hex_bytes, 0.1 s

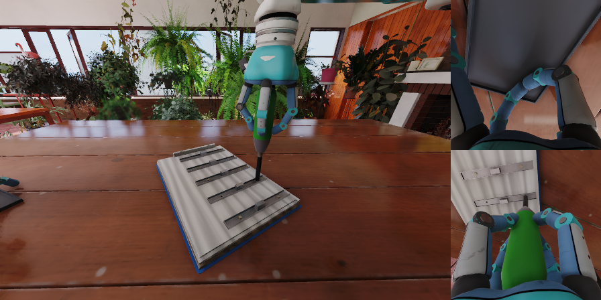R 74 81 278, -1 100 1, 93 1 -36, 26, tips 0 -20 122, 20 0 122, 0 19 122, -20 0 122. L -546 223 209, 0 100 1, 74 1 -67, 0, tips 0 5 110, 93 0 111, 0 -6 110, -95 0 110. Base. Head -24 25. Camera 225, 0 42 91, 100 0 0

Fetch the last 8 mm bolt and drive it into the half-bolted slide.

800800800800800800E9C800800800800800800800800800800800800800800800800800800FFF8008008007EA80080D80080080080E80080D800800800800800
